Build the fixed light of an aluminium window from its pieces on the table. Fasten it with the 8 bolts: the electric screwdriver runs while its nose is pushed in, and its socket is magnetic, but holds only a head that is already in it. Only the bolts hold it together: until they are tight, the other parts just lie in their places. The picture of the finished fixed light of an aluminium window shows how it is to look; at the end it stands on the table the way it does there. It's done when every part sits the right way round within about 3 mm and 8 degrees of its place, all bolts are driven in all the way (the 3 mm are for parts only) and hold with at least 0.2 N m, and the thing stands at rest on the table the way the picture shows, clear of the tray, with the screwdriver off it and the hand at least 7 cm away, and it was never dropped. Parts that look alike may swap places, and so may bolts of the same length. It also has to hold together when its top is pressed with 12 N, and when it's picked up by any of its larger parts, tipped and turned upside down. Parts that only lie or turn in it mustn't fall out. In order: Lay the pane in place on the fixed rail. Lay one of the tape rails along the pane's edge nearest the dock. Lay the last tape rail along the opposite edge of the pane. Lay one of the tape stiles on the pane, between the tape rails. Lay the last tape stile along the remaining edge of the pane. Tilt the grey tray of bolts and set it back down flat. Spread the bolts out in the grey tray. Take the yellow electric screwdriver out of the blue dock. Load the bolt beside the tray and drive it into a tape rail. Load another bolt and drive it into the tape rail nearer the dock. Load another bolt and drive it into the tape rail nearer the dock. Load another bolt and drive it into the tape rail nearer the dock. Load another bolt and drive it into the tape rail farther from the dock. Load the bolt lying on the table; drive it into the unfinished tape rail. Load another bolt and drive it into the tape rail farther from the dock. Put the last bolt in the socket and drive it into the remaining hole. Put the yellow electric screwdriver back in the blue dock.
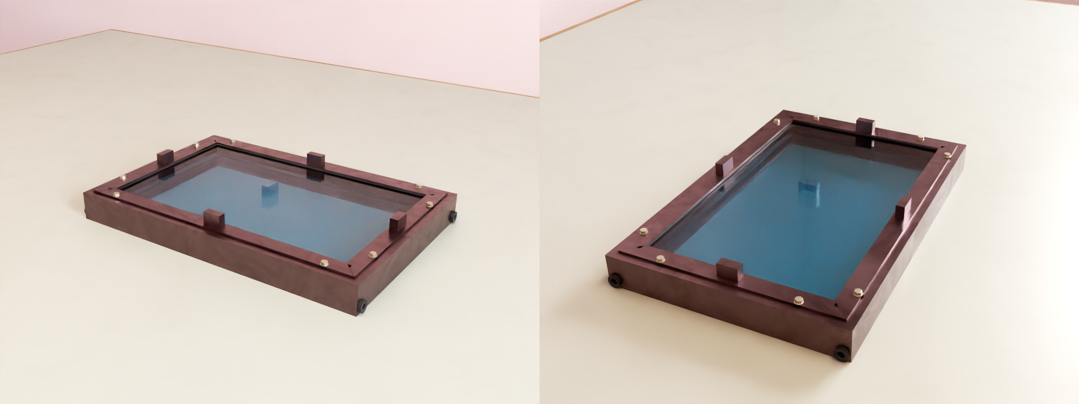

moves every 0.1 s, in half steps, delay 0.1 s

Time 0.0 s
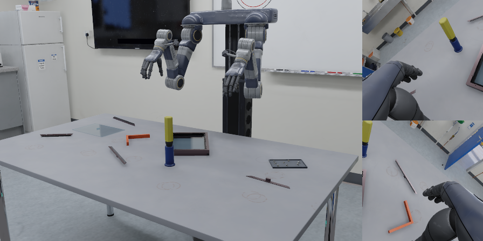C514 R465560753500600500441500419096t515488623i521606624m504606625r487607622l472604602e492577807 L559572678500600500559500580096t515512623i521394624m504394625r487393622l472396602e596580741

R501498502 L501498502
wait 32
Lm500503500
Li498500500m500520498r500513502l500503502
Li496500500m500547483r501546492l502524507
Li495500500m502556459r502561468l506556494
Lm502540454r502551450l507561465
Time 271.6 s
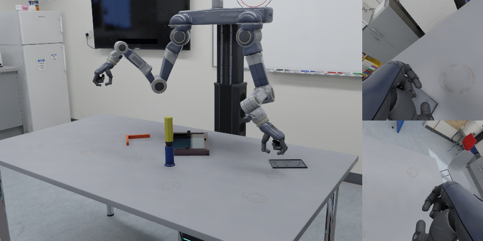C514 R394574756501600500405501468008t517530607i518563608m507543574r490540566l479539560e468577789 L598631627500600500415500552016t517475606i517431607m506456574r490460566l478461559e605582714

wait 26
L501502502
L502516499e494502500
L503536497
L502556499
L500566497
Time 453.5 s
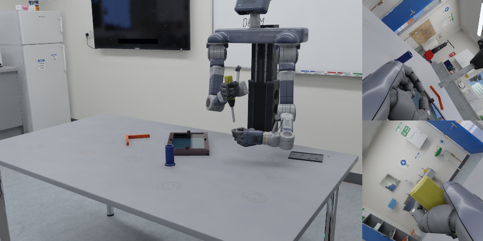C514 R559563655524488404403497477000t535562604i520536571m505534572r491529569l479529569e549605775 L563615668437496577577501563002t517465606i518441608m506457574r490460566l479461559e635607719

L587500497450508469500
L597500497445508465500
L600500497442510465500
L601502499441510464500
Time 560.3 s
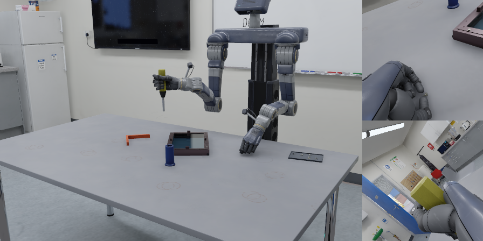C514 R468561708442496419420485558000t536563603i520535571m505534571r491529568l479528567e548610792 L574648682470594518549499587000t518464606i518442608m507457574r490460566l479461560e648609758

Lt500498500i501505500
Lt499502500i500501500
Rm501510484 Lt500501500i500501500m500500499r500500499l500500499
Li500501500m500500498l500499498
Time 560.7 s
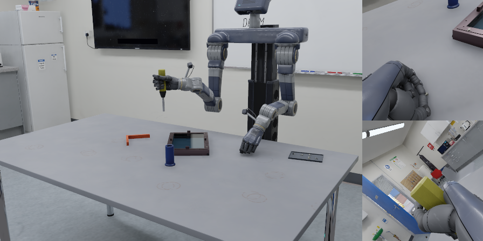C514 R468561708442496419420485558000t536563603i520535571m505534571r491529568l479528567e548610792 L574649682471594518550499587000t518461606i519447608m507457574r490460566l479461560e648609758

Lr500500498
Li500501500m500500498
hold
Lt500499500i500501500
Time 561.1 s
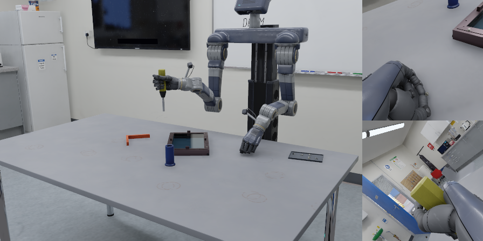C514 R468561708442496419420485558000t536563603i520535571m506534571r491529568l479528567e548610792 L574649682471594518550499587000t518462606i519448607m507457572r490460564l478460558e648609758

Rm500510484 Lt500496498i500504498m500500498r500500498l500500498
Lt500495498i501505498m500500497r500500497
L501494502m500500497l501499498
L501486502m500500497r500500497l501499498
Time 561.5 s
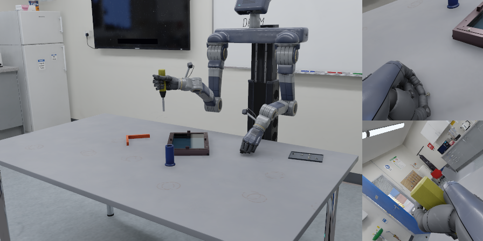C514 R468561708442496419420485558000t536563603i520535571m506534571r491529568l479528567e548610792 L574649682471594518550499587000t518461606i519448607m507457570r490460562l478460556e648609758

L501476502t501494498i501505497m500500497r500500497l501499498
L500472503m500500497l500500498
Rm499510484 L500480503i500505497m500500497r500499497l500500498
Rt498511494 L501498502i500505497m500500497l500500498
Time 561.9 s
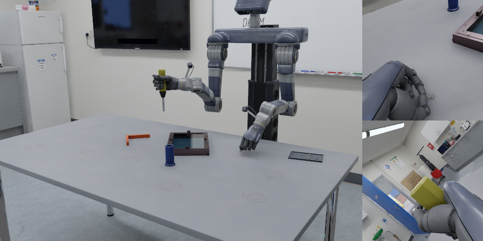C514 R468561707442496419420485558000t536563603i520535571m506534571r491529568l479528567e548610792 L574645682471594518549499587000t518460606i520449608m507457566r491460559l479459554e648609758

Lm500499498r499499498l500499498
Lr499499499
Lt500495497m500499499r499499499
Lm500499499r500498499
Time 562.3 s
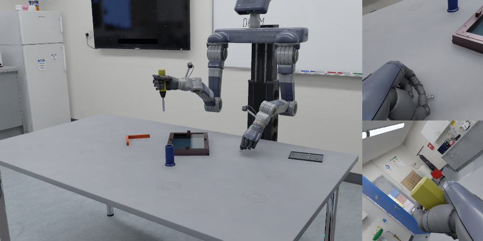C514 R468561708442496419420485558000t536562604i520535571m505534571r491529568l479528567e548610792 L574644682471594518550499587000t517460606i519450607m507455563r490458556l478458551e648609758

Ll500500499
hold
Rt498512492
Rm500510484
Rr498513483
Lt501496498i501504498m500500501r500500501l500500501
Lt500500499i500499499m500500502r500501502
Lt500504500i499493500m499500506r500502505l501502505
Lt500505500i499491500m499500508r500503508l501502508
Lm500501509r500502507
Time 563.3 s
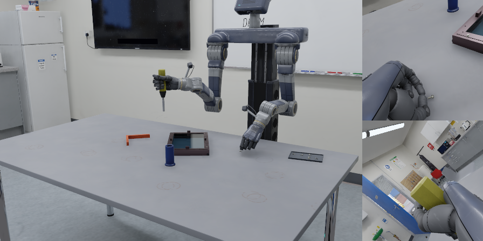C514 R468561708442496419420485558000t536563603i520535571m505534571r491529568l479528567e548610792 L574644682471594518550499587000t517462606i519446607m506455567r490458559l478460554e648609758

Lm500502505l500501504
Lm500501503r500500502
hold
Lr500500501
hold
Rm501510484
hold
L503498500
L510492497
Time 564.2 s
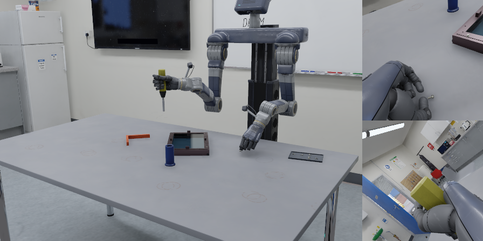C514 R468561708442496419420485558000t536563603i520535571m506534571r491529568l479528567e548610792 L574644682471594518550499587002t517465606i519440607m506457574r490460566l478461559e648609758

L515486493
L518486493
Rm500510484 L515488493
L510492497
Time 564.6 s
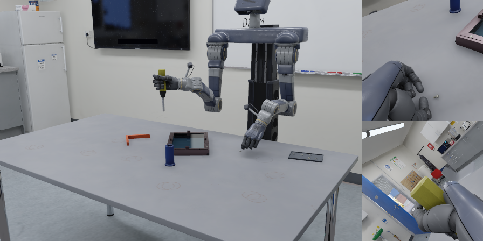C514 R468561708442496419420485558000t536563603i520535571m506534571r491529568l479528567e548610792 L577642681471594518550499587002t517465606i519440607m506457574r490460566l478461559e648609758

hold
L501500502
Rr499513482
hold
hold
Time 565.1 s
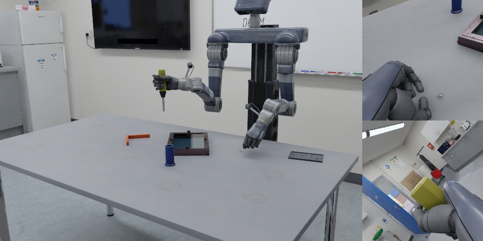C514 R468561708442496419420485558000t536563603i520535571m505534571r491529568l479528567e548610792 L578642680471594518550499587002t517465606i519440607m506457574r490460566l478461559e647609758

Rm499510484
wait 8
Rm500510484
hold
Rt499511493
hold
L512496498499498498500
Rt498511493 L528490492499494496500
L548484486496490493500
L567478483495486488500
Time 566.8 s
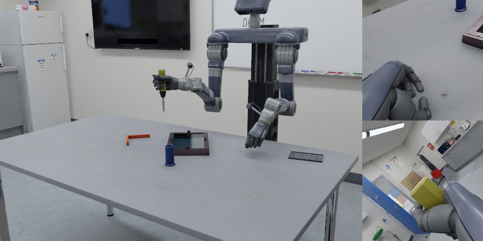C514 R468561707442496419420485558000t536563603i520535571m505534571r491529568l479528567e548610792 L583640678473595516546498589002t517465606i519440607m506457574r490460566l478461559e647609759

L580472480496484485500
L588468478496482485500
Rr498513483 L592470475494482484500
L592470475494482484500
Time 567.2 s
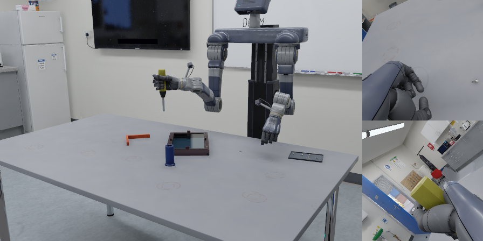C514 R468561708442496419420485558000t536563603i520535571m505534571r491529568l479528567e548610792 L600634674481598510535498594002t517465606i519440607m506457574r490460566l478461559e647609761

L590472474494480487500
L592476472494476487500
Rm501511484 L593480471495470488500
Rt497511493 L593484471494462492500
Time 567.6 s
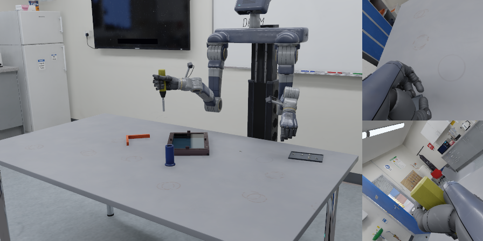C514 R468561707442496419420485558000t536563603i520535571m505534571r491529568l479528567e548610792 L620629667490599503519499598002t517465606i519440607m506457574r490460566l478461559e645609761

L588492471493452498500
L579502473492442506500
L562512477493438514500
Rr499513483 L545520483493438516500
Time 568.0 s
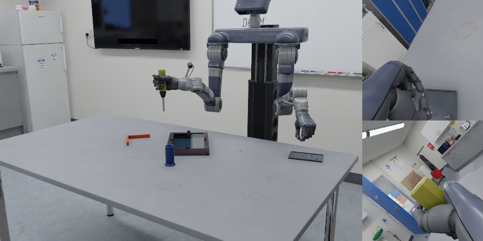C514 R468561707442496419420485558000t536563603i520535571m506534571r491529568l479528567e548610792 L638628660488599494480503598002t517465606i519440607m506457574r490460566l478461559e642609760

Rm500510484 L534524484493440519500
L531528487491440521500
L529532488493444519500
L526538491493452516500
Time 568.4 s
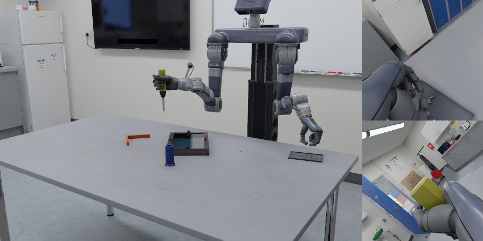C514 R468561707442496419420485558000t536563603i520535571m506534571r491529568l479528567e548610792 L645634656479596482438502579002t517465606i519440607m506457574r490460566l478461559e642609762

L517540496495468512500
Rm499510484 L506536500497486505500
L501524502
hold
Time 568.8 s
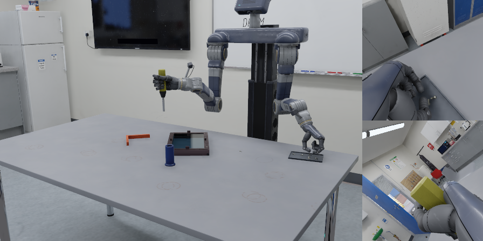C514 R468561707442496419420485558000t536563603i520535571m505534571r491529568l479528567e548610792 L648642655477594475424499565002t517465606i519440607m506457574r490460566l478461559e642609763

hold
hold
hold
hold
hold
hold
Rm500510484
hold
Rt498511493
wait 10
L497502500500504500500
L495506494500510500500
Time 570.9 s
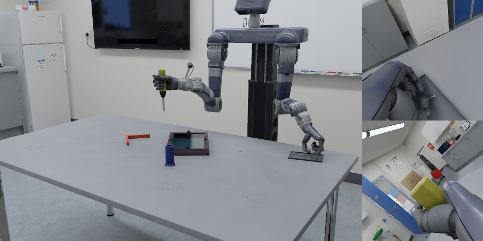C514 R468561707442496419420485558000t536563603i520535571m505534571r491529568l479528567e548610792 L648643655477594475424499565002t517465606i519440607m506457574r490460566l478461559e642609763

Rm501510484 L492512491500514500500
L492516491500516500500
L493516495500512500500
Rt499511493 L497514500501506502500
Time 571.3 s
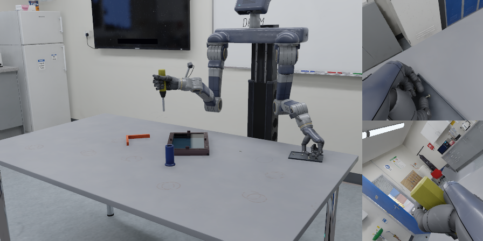C514 R468561707442496419420485558000t536563603i520535571m506534571r491529568l479528567e548610792 L646645653475594477431499572002t517465606i519440607m506457574r490460566l478461559e642609762

L500508500
hold
Rm500510484r498513483
hold
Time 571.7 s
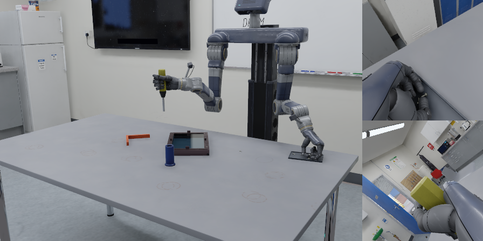C514 R468561707442496419420485558000t537563603i520535571m506534571r491529568l479528567e548610792 L646648652474594479433498574002t517465606i519440607m506457574r490460566l478461559e642609762

hold
Rt498511494
L501500502
Rm499510484 L501504502
Rt497511493 L498506501
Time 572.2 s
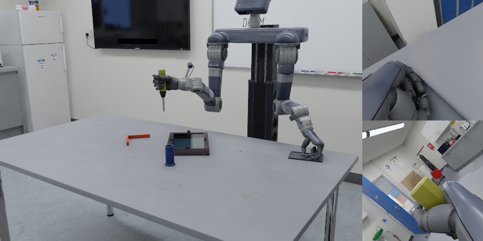C514 R468561707442496419420485558000t537562604i520535571m506534571r491529568l479528567e548610792 L646648652474594479433498574002t517465606i519440607m506457574r490460566l478461559e642609762

hold
Lt500501501i499499501
Lt500498500i500502500
L501504502t500496499i500504499m500500497r500500497l501499498
Rl498512478 L501504502500500500500t501495498
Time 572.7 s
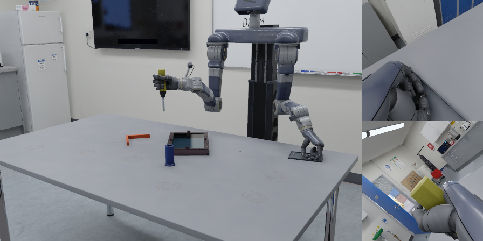C514 R468561708442496419420485558000t536563603i520535571m505534571r491529568l479528567e548610792 L645648652474594478433498574000t518464606i518441607m506457574r490460566l478461559e642609762

Lm500500497r500500497l501499497
Lt500499500m500500497r500500497
Rm500510484 Lt499505502i499497502m500500503r500500502l500501502
Lt499505502i499496502m500500502r500499503l500500502
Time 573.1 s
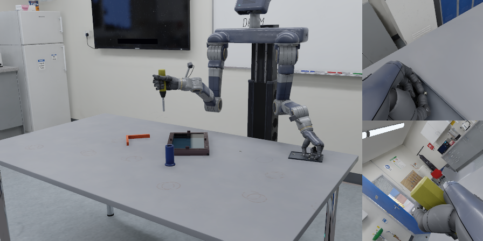C514 R468561707442496419420485558000t536563603i520535571m505534571r491529568l479528567e548610792 L645648652474594478433499574000t518460604i519444606m506457570r490460562l479460556e642609762

Lt499501502i499499503m500500504r500500504l500501503
Lt500497501i500503502
hold
Lt500496500i501505500
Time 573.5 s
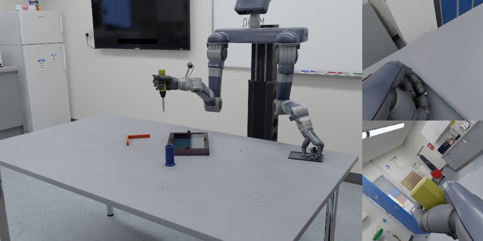C514 R468561708442496419420485558000t536563603i520535571m505534571r491529568l479528567e548610792 L645648652474594478433499574000t518461606i519444608m506457574r490460566l479461559e642609762

Rl499512477 Lt500496500i501504500
Lt500499500i500501500
Lt500501499m500500499r500500499l500499499
Lt500501499m500500498r500500498
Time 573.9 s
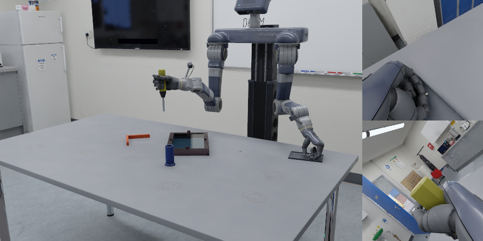C514 R468561708442496419420485558000t536563603i520535571m505534571r491529568l479528567e548610792 L646648652474594478433499574000t518459606i519446608m506457574r490460566l479461559e642609762

Rt498511493r499513482 Ll500499498
Rm501511484 Lm500500498r500499498
Lt500499500
Lt500498500i500501500
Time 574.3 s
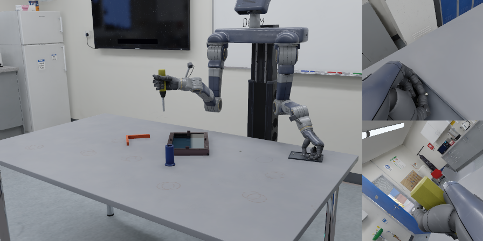C514 R468561707442496419420485558000t536563603i520535571m506534571r491529568l479528567e548610792 L645648652474594478433499574000t518460605i519447607m506457572r490459564l479460558e642609762

Lt500496498i500503498m500500498r500500498l500500498
L501502504t501495498i501504498m500500497r500500497
L501494504m500500497l500500498
Rm500510484 L501484502m500500497r500500497l501499498
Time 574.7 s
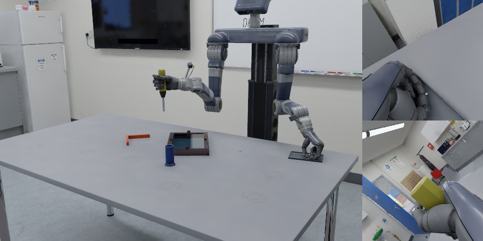C514 R468561707442496419420485558000t536563603i520535571m506534571r491529568l479528567e548610792 L645648652474594478433498574000t518460606i519447607m507457569r490459561l479460556e642609762

L501474502t500496498m500500497l501499498
L501474502m500500497r499499497l500499498
L501484502m500500497l500500498
Lr500499498l500500498
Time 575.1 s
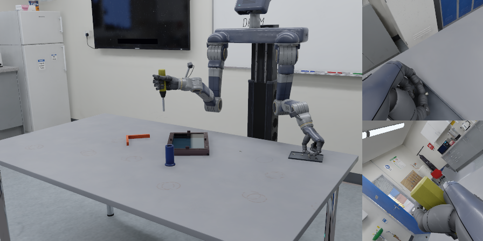C514 R468561707442496419420485558000t536563603i520535571m506534571r491529568l479528567e548610792 L645643653474594478433498574000t518460606i520447607m507456565r490458558l479459553e642609761

Rm499510484 Lm500499498r500499498l500499498
Rr499513483 L501498502
Lm500499499r500499499
L501498502
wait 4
Rr498513483
hold
Rm500510484
R513498497 L501488502
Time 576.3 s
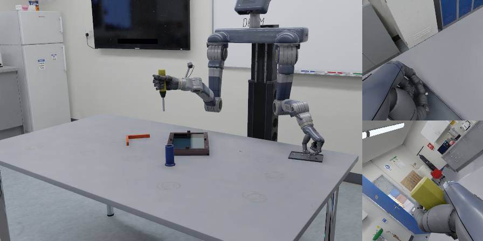C514 R468561707442496419420485558000t536563603i520535571m505534571r491529568l479528567e548610792 L646643652474594478433498574000t518460606i520447607m507455563r490457556l478458551e642609761

R528498487502498499500 L500472500
R551496473502494499500 L498452501499508498500
R570496462500492500500 L497438505499520496500
R582496454500490500500 L495448510499536490500
